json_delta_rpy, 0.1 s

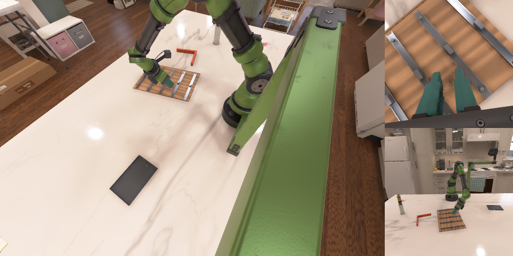R 377 19 41, -16 -48 -86, -95 32 -1, 21. Camera 12 442 530, 24 -44 -87, -88 -48 0

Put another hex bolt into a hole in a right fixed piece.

{"arm": {"position": {"x": 0.0, "y": 0.0, "z": -1.2}, "rotation": {"roll": 0.0, "pitch": 0.0, "yaw": 0.3}, "grip": 0.17}}
